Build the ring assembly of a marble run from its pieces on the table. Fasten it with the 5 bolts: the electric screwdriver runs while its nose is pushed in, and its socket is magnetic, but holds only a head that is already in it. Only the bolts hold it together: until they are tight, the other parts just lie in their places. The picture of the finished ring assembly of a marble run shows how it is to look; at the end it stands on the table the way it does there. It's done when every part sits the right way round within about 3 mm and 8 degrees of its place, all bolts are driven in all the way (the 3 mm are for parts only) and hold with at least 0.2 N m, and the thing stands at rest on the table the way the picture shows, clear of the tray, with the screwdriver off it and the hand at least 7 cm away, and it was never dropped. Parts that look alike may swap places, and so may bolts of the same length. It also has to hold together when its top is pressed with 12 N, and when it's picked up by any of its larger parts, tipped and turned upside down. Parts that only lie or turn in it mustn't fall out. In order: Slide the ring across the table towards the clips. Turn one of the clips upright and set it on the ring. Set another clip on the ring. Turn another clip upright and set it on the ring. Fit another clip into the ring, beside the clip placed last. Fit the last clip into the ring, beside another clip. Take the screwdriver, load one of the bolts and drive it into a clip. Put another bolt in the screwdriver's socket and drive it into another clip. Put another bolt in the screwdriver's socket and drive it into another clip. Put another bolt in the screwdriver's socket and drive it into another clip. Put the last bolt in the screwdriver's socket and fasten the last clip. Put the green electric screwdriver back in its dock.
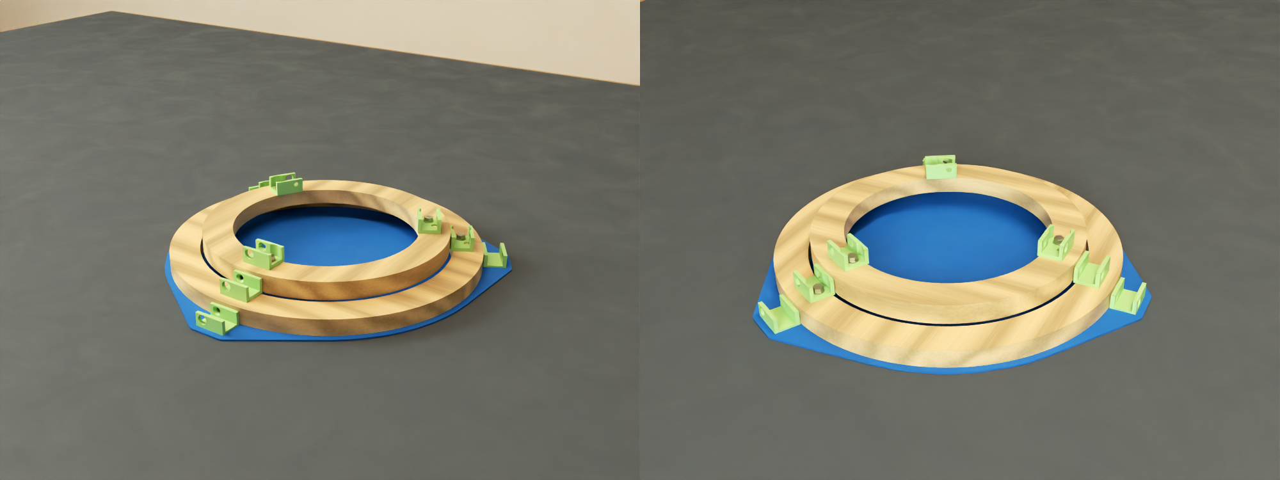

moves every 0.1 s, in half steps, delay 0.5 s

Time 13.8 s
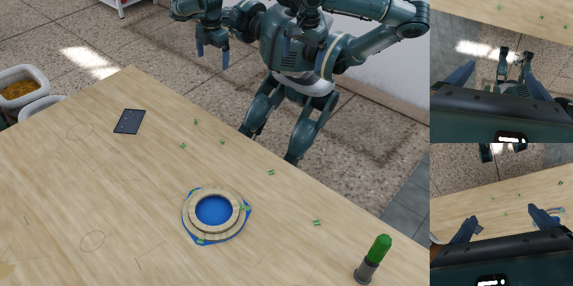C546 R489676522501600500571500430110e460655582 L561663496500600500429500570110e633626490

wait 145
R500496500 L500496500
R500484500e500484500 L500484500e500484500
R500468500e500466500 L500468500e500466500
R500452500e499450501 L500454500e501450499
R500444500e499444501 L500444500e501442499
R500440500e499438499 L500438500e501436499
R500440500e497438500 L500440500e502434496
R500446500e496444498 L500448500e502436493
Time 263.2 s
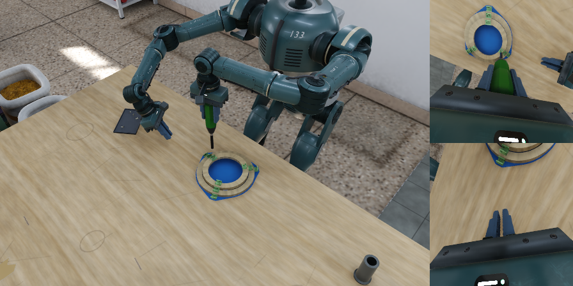C546 R441737496541591493485499401007e443674571 L487696470500600500413500550033e554648436

R420518579498480525500
R426526573499482523500
R440530559499486520500
R458528540499490514500
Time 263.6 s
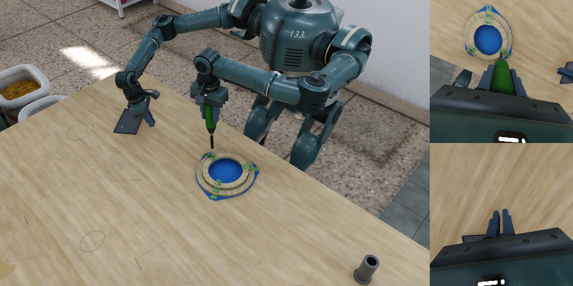C546 R423737514523597500501499400007e443671583 L487696470500600500413500550033e554648436

R479524521499494508500
R491516508
R499508501
hold
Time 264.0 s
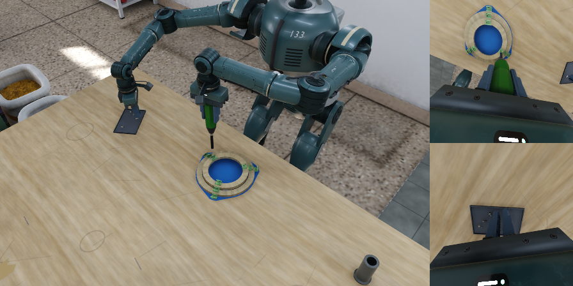C546 R407742530506600500515499401007e444670592 L487696470500600500413500550033e554648436

hold
R500500500
hold
hold
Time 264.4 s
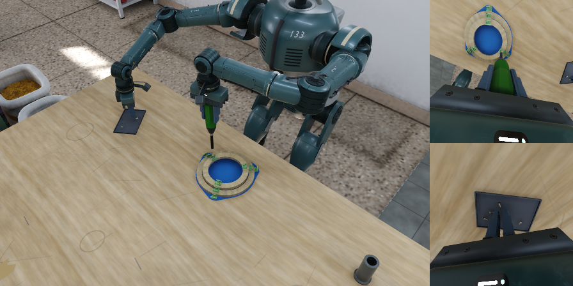C546 R403746534501600500519500402007e444671594 L487696470500600500413500550033e554648436

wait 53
R500504500500496500500
R503508500500492500500
R503510500500490500500
R503510500500490500500
R501512501500490500500
R503512500500490500500
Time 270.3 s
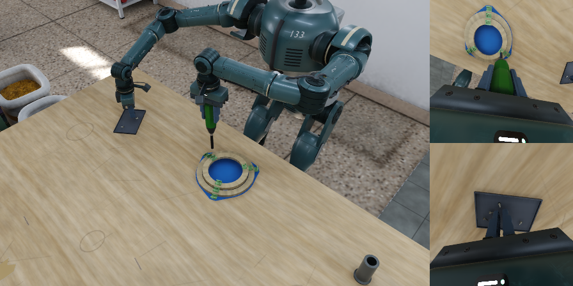C546 R403746534501600500519500402007e444672593 L487696470500600500413500550033e554648436

R503510500500492500500
R503508500
R501506501500498500500
R500506503
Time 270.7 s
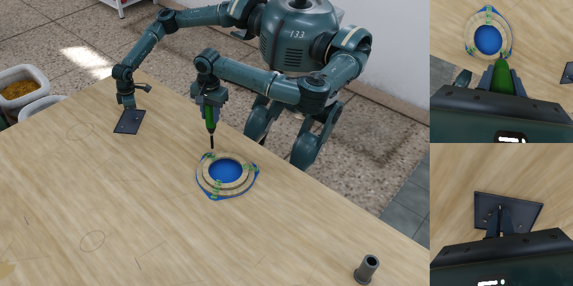C546 R403749534501600500527500404007e444672593 L487696470500600500413500550033e554648436

R499506501
R500504500
R501504499
R501506499
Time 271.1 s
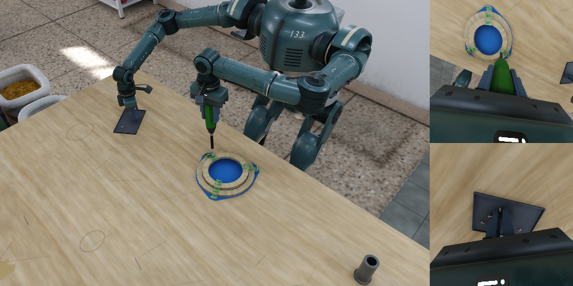C546 R404750534501600500530500405007e444673593 L487696470500600500413500550033e554648436

R500508500
R500500500
hold
hold
hold
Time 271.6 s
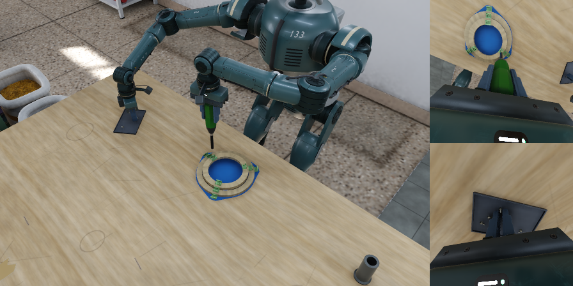C546 R404751534501600500530500405007e444673593 L487696470500600500413500550033e554648436

hold
hold
R500500500500500500493
hold
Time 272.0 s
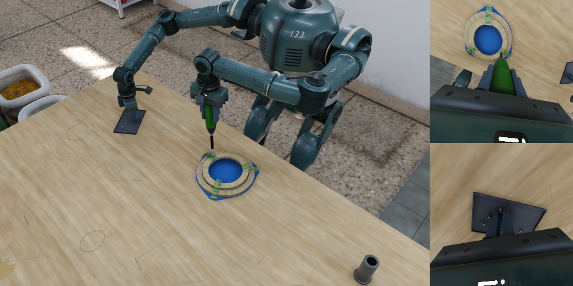C546 R404751534501600500530500405007e444673593 L487697470500600500413500550033e554648436

hold
hold
hold
hold
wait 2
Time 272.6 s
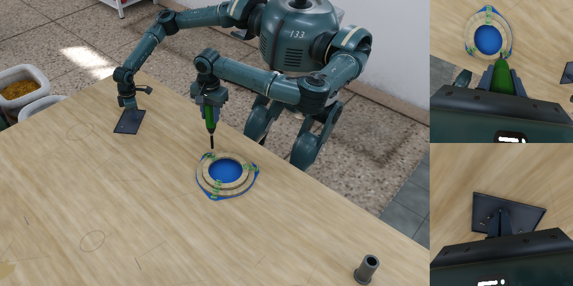C546 R404751534501600500530500405002e444673593 L487696470500600500413500550033e554648436

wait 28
R500498500 L497498503
R500494500 L495496507
R506484498500502497500 L492496509
R517472493502504493500 L492496509
R534460481504510483500 L489494512
R553452469507518472500 L485492519
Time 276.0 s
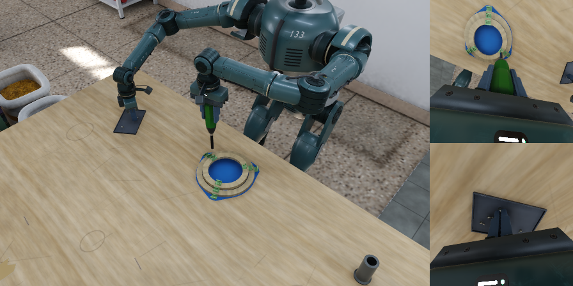C546 R404751534501600500530500405002e444673593 L487696470500600500413500550033e553648436

R572454458508524464500 L480490523
R588460449508528455500 L477490526
R597472443506530449500 L477490526
R603484438503530446500 L479490527
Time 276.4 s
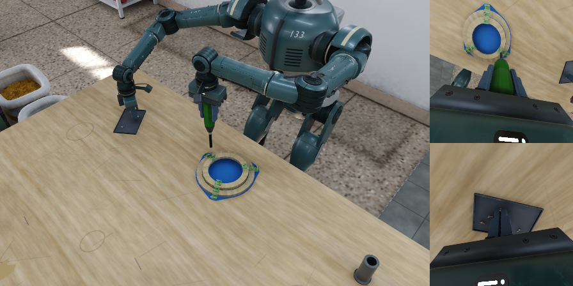C546 R406747533505600501528500404002e444672592 L485696471500600500413500550033e551648438

R603490435500532446500 L480490526
R602490434498532446500 L480490523
R599490434493534444500 L482492522
R598490432489534446500e510536496 L485492519
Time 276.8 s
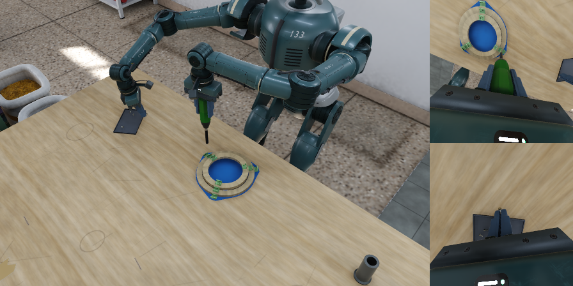C546 R422738524532595503511499401002e443673584 L481695476500600500413500550033e546647443

R595492432486534448500 L488496513
R595496432485532449500 L493498507501500501500
R589504434482532452500 L496502504
R579508438481530458500 L497502503
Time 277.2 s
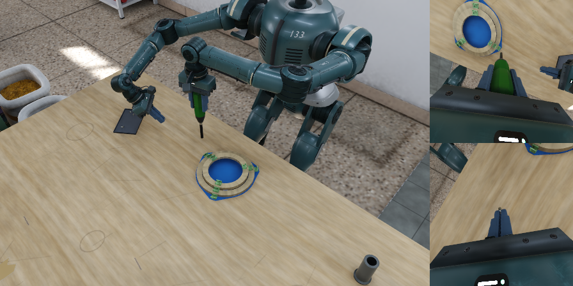C546 R443736510565575492487500401002e444680578 L477693481500600500413500550033e542646448

R560510453485524468500 L498502504
R540510467489516478500 L500502503
R522506483492508488500 L500502500
L500504500
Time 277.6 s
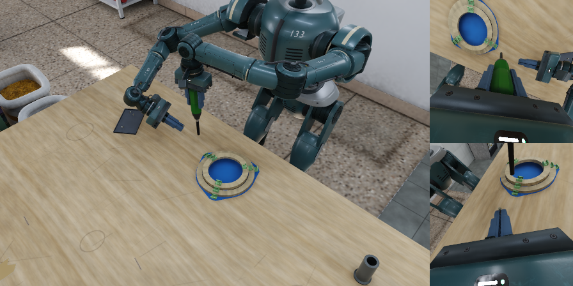C546 R463735496584544468464500407002e448690579 L474693484500600500413500550033e541646449

hold
hold
hold
R500500500
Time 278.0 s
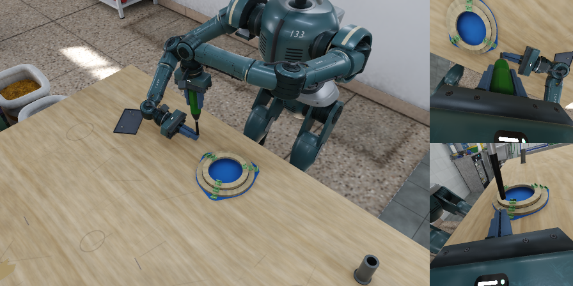C546 R474736487585522452451501413002e452698579 L474694484500600500413499550033e540647450

hold
hold
hold
hold
hold
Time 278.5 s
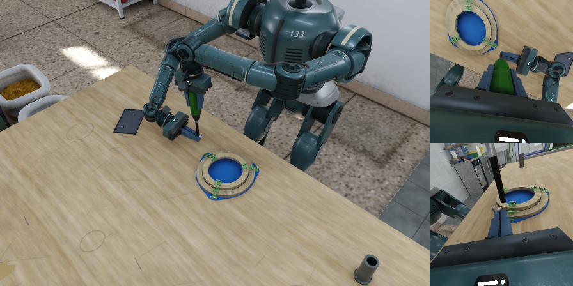C546 R475737487585521452451500413002e452698579 L474694484500600500413499550033e540647450

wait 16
L501498501
L503502503
L505504506
L507506507
L507504507
L505504506
L504504504
L501504501
L500504500
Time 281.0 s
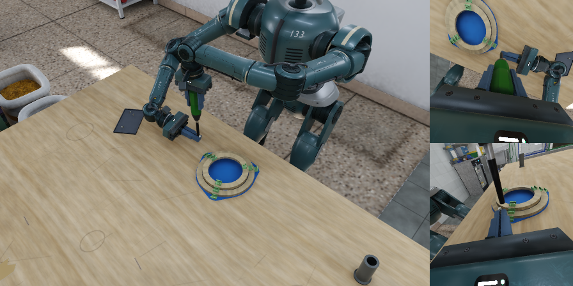C546 R475737487585521452451500413002e452698579 L475695485500600500413500550033e540647449

L500504500
hold
R500498500 L501502501
L500504500
